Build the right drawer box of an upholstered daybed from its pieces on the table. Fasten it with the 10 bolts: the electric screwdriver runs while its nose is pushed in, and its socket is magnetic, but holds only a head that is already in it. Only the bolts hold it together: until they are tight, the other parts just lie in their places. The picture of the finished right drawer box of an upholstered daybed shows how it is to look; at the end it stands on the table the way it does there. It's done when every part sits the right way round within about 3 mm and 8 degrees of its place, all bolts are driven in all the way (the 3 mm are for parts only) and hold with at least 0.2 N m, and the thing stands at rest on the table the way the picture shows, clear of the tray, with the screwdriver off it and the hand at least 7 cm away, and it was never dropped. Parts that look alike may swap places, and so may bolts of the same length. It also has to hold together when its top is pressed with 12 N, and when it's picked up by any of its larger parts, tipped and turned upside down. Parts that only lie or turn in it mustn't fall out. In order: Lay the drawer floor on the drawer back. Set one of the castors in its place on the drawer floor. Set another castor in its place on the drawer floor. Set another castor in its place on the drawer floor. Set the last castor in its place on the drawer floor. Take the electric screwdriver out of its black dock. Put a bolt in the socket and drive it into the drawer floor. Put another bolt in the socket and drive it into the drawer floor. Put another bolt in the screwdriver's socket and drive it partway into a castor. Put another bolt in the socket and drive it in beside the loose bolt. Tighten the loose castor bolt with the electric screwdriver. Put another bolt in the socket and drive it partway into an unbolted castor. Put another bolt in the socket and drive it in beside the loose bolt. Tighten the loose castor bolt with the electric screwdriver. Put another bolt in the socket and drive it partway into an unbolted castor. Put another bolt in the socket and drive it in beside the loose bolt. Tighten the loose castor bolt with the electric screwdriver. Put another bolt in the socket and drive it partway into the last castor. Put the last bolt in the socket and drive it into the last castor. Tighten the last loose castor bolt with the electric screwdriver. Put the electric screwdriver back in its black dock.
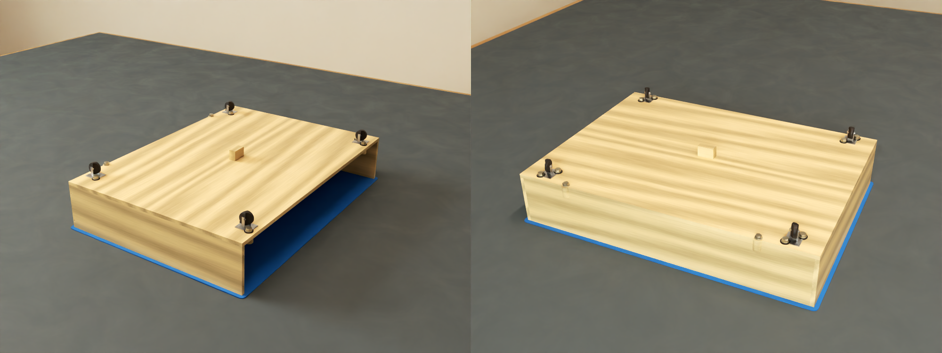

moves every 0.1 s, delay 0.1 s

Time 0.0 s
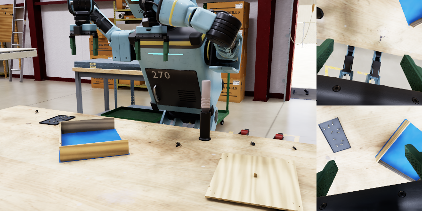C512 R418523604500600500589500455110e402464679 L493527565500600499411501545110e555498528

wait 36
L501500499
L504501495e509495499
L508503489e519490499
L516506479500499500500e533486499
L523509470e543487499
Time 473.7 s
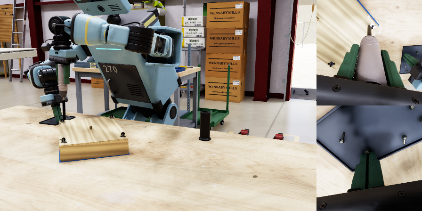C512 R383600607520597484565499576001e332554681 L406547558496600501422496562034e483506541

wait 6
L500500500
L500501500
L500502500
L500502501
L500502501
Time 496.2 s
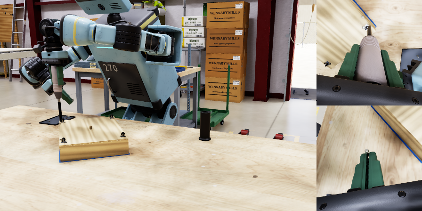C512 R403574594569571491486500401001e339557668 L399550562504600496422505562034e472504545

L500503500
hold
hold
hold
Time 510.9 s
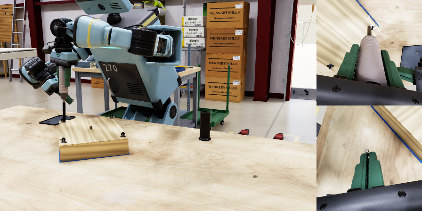C512 R403574594569571491486500401001e339557668 L407550557493600503422492562034e485508540

L500506501
hold
hold
hold
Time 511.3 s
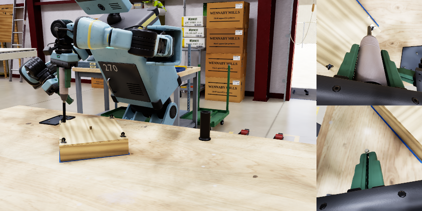C512 R403574594569571491486500401001e339557668 L407551558493600503421492561034e486508540

hold
hold
hold
hold
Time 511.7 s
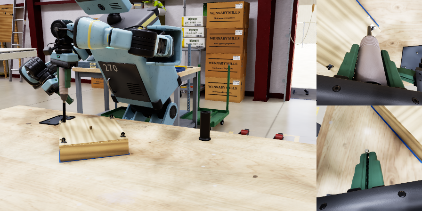C512 R403574594569571491486500401001e339557668 L407551558493600503422492562034e486508540

hold
hold
L499503500
L498500501500500499500
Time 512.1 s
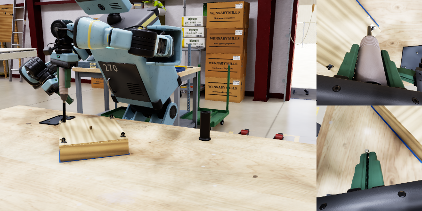C512 R403574594569571491486500401001e339557668 L407551558493600503422492562034e486508540

L498498501500500498500
L497499498502500498500
L498500497503500498500
L502499503498500502500e504496499
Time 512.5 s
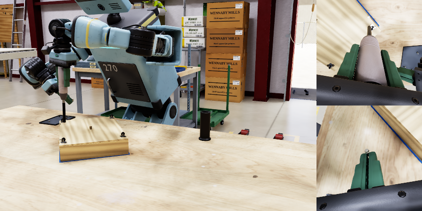C512 R403574594569571491486500401001e339557668 L406550557495600504422494562034e484508540

Re500500500 L505498508495500504500
L500498502500500501500
L495497495505501497500
L499499499502500499500
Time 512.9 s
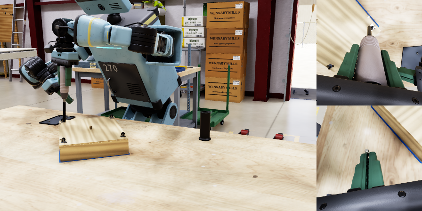C512 R403574594569571490487500401001e339557668 L407549558493600502422494562034e485506540

L504498505497499503500
L501497501500500501500
L495496494505501497500
L496497497503500498500
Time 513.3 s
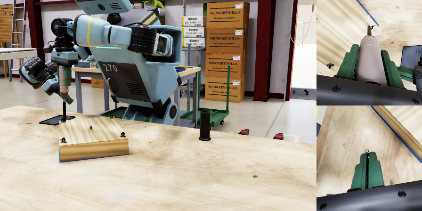C512 R403574594569571491486500401001e339557668 L407549558494600503422494562034e485506540

L501497503498500502500
L503494504
L502489501
L501485500
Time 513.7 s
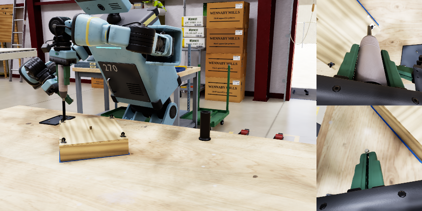C512 R403574594569571491486500401001e339557668 L406548558494600503422494562034e484505541

L501485499
L501490500
hold
L500499500
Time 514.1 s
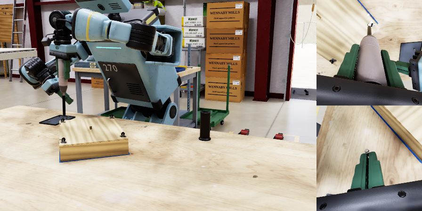C512 R403574594569571491486500401001e339557668 L407542558494600504422493562034e484503541

hold
hold
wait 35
L500494500
L501489501
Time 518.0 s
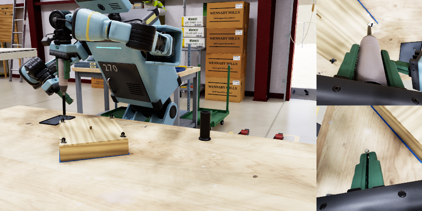C512 R403574594569571491486500401001e339557668 L407542558494600503422493562034e484503541

L504485511499499503500
L509484523499499506500
L512485533500500508500
L513488540501500509500
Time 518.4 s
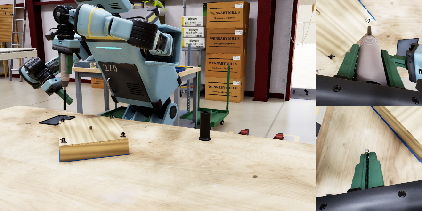C512 R403574594570571491486500401001e339557668 L409537563490599502422490562034e487501541

L513488542501500510500e513493499
L513487540500500510500
L513489538500500509500
L512493535501500508500
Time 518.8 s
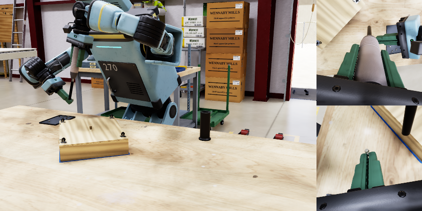C512 R403574594570571490486500401001e339556669 L415531580475597502424479562034e492498540

L507499524501500506500
L501506512
L499506504500500501500
hold
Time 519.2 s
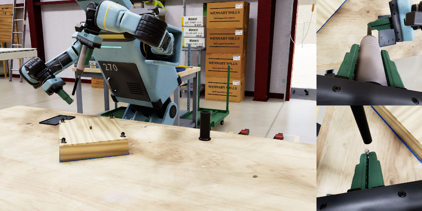C512 R403574594569571491486500401001e339556669 L418531591466594503426472562034e493498540

L500499500
hold
hold
hold
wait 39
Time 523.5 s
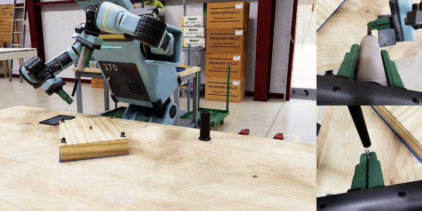C512 R403574594569571491486500401001e339556669 L418532591466594503427472562034e493498540

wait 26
R500498499
R499494498
R499492498
R500492498
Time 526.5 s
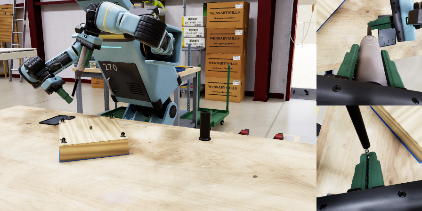C512 R403573594569571491487500401001e339556668 L418532591466594503427472562034e493498540

R501492499
R502494500
R502497500 L500499500498505500500
L500500500496512501500
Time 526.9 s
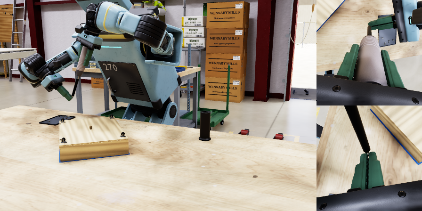C512 R403570593569572491486500401001e339555667 L418532591466594503427472563034e493498540

L500501500495516501500
L500500500494517501500
L500499501493517501500e501499500
Re500502499 L500499501494517501500
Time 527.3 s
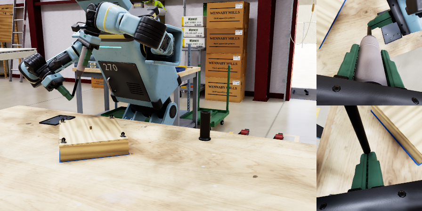C512 R404570593569571491487500401000e339555667 L418532591466594503445478580034e492500540

R500499500 L501499500494517501500
L501498500494518502500
L501502500495518501500
L500498500494517501500
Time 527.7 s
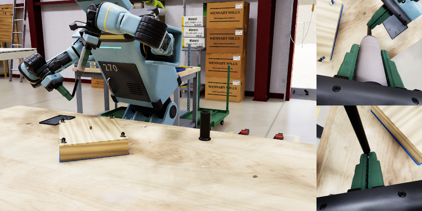C512 R404570593570571491487500401001e339555666 L418532591465594503469485594033e493499540

R500499500 L499498501494517501500
L499499501494518501500
R500499500 L500499500494518501500
L500499500495517501500
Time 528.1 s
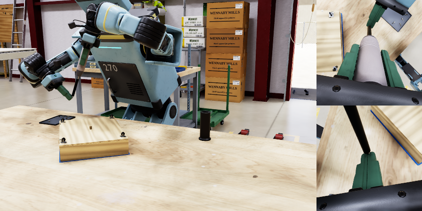C512 R403570593569571491487500401000e339555666 L418532591465594503496495600033e492500540

L500500500498507501500
L500500501503494500500
L500500501506485499500
R501499500 L500500501507483499500
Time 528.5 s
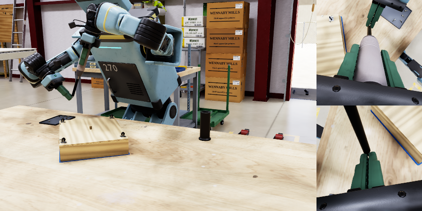C512 R403570593569571491487500401001e339555666 L418532591465594503498496600033e492501540

L500500500505487500500
R500501499
L500500500501499500500
hold
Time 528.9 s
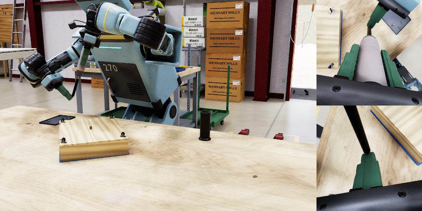C512 R404570593569572491487500401000e339555666 L418532591465594503483491598033e492500540

hold
hold
hold
hold
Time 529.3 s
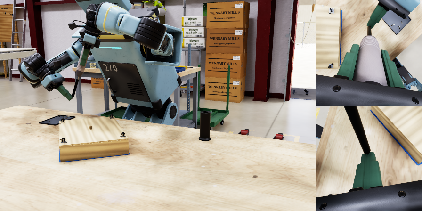C512 R404570593569571491487500401000e339555666 L418532591465594503483491598033e492500540

hold
R499502500
R498503501
R497506501500500500500
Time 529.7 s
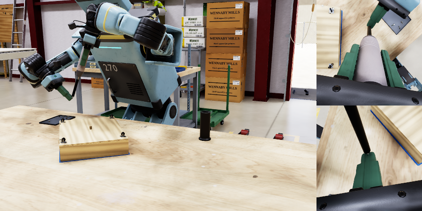C512 R403570593570571491487500401000e339555666 L418532591465594503483491598033e492500540

R497508501
R497509501
R497508500
R499505500 L500499500
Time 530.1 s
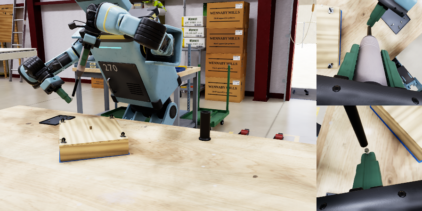C512 R402574594570571491487500401000e339556668 L418532591465594503483490598033e492501540

hold
hold
hold
R500500500
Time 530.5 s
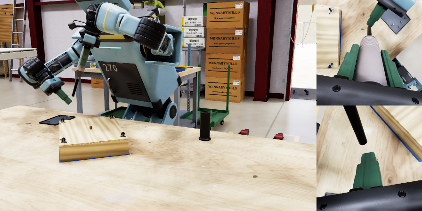C512 R402574593570571491487500401000e339557668 L418532591465594503483490598033e492501540

hold
hold
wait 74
R500500500499499501514 L502499499500499500500
R501502500498495502510 L507499497500496498500
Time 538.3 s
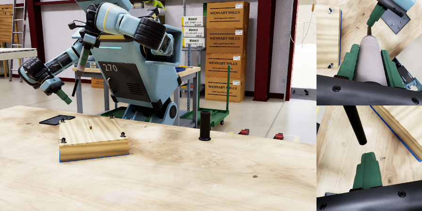C512 R402574593570571491487500401000e339557668 L418532591465594503483490598033e492501540

R502503499497491503500 L514499494501492496500
R502504498495488505500 L520499491502488494500
R503506498494485507500 L525499488502486493500
R502506498494484507500 L526500486501485493500
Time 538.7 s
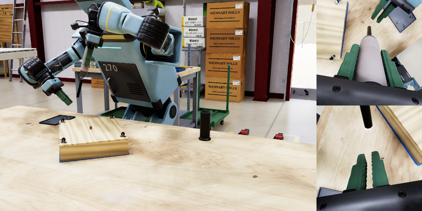C512 R402576593567574495499494400010e340556665 L423532589470596501471490595033e496500539

R502505498494485507500 L526500486501485493500
R502505499494485507500 L526499487502485492500
R501505498493485507500 L525499488502485492500
R501506497493485507500 L525500487502485493500
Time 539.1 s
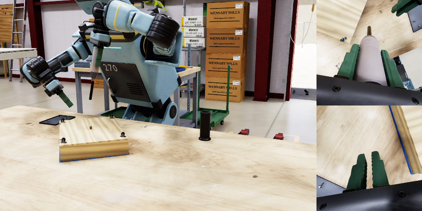C512 R403578592559581503524486404010e342554659 L435532583482598498449493586033e505499539

R501506497494484507500 L525500487502485493500
R502506497494484507500 L525500487501485492500e520496503
R502506497494485507500e504493489 L523500489501486493500
R501506497494485507500 L518499492501489494500
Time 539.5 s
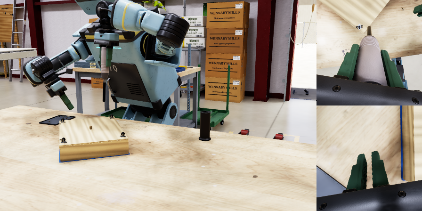C512 R404581591548587508548481414010e344552653 L446533577494600497430497571033e514498540

R500504496493485507500 L512498495501493496500
R501507498494485507500
R501504497494484507500 L501499499500499500500
R502505497494484506500
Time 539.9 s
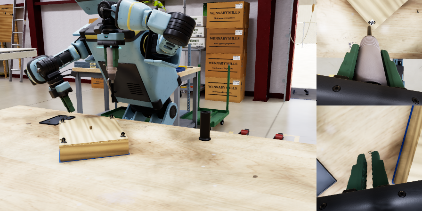C512 R404584590536593509568480430010e346549649 L452533574500600499422501563033e518497541

R501505496493485506500 L500499500
R501505496493485507500
R502505496494485507500
R502505496494485507500
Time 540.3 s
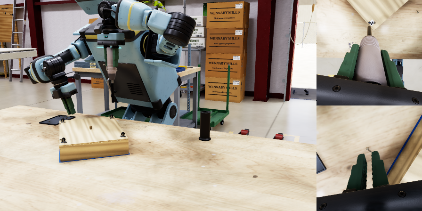C512 R404586588525597507585482451010e348547646 L452533574500600499422501562033e519497541

R501505496493485507500
R501505496493484507500
R501505496494484507500
R502504495494485507500
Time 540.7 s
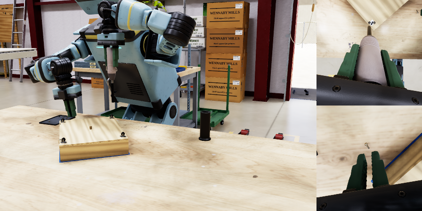C512 R405588586513599502596488474010e349545643 L452533574500600499422501562033e519497541

R502506495494485506500
R501510496494485506500
R501514497495488506500
R501515498497493503500
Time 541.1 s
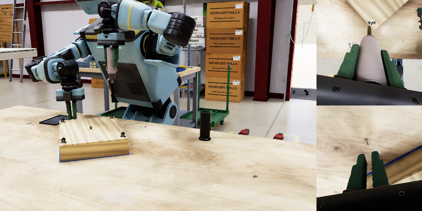C512 R405592584503600495600497498010e350544642 L452533574500600499422501562033e519497541

R500513500
R499507500499500500500e499500501
hold
hold
